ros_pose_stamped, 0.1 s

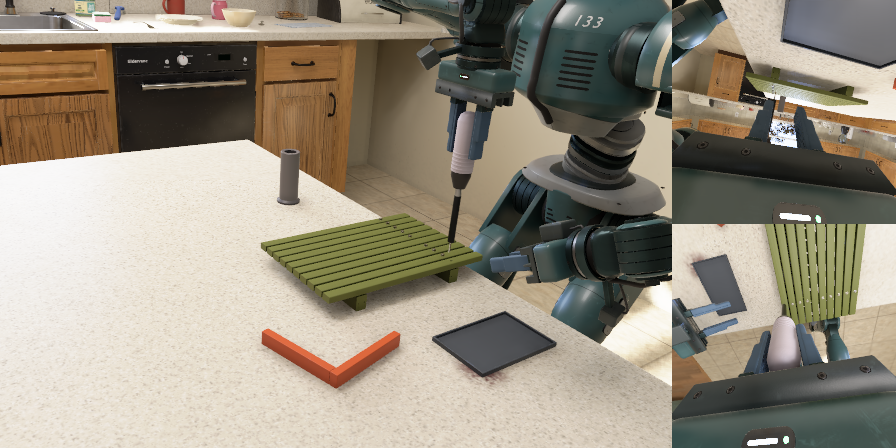R 417 108 229, 0 0 -100, 5 -100 0, 34. L 428 238 98, 2 -88 -48, 100 2 0, 30. Base. Camera 1098 768 485, -52 -76 -39, -84 54 7
right_pose: {position: {x: 0.4173, y: 0.1078, z: 0.2288}, orientation: {x: -1.000, y: -0.026, z: -0.002, w: 0.002}}
right_gripper: {position: 0.0337}
left_pose: {position: {x: 0.4278, y: 0.2377, z: 0.0980}, orientation: {x: 0.600, y: 0.617, z: -0.357, w: 0.363}}
left_gripper: {position: 0.0305}
base: {forward: 0.0000, left: 0.0000, turn_left: 0.000}

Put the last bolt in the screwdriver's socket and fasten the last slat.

right_pose: {position: {x: 0.4176, y: 0.1069, z: 0.2254}, orientation: {x: -1.000, y: -0.016, z: 0.000, w: 0.002}}
right_gripper: {position: 0.0004}
left_pose: {position: {x: 0.4343, y: 0.2506, z: 0.1122}, orientation: {x: 0.636, y: 0.655, z: -0.287, w: 0.290}}
left_gripper: {position: 0.0364}
